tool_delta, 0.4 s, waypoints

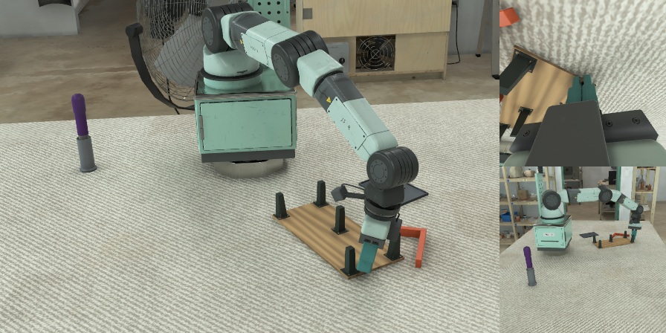R 197 810 1249, -20 98 6, -29 0 -96, 6. Camera 840, -2 42 91, 100 4 0

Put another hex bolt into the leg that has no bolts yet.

R499499502500500500498
